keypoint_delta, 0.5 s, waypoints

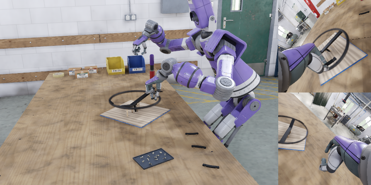R -10 364 1866, -1 100 0, -91 -1 -42, 13, tips 18 27 107, 18 67 108, 6 44 74, -10 40 66. L 61 516 1425, -5 100 -7, 78 0 -63, 1, tips 15 -34 125, 16 -55 126, 7 -44 67, -10 -42 59. Base. Camera 646, -1 32 95, 100 4 0

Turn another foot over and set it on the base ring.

R500500500t500499501i500500500m500500499r500500500 L499517493501500514508500508t501494498i501506498m500500500r500500500
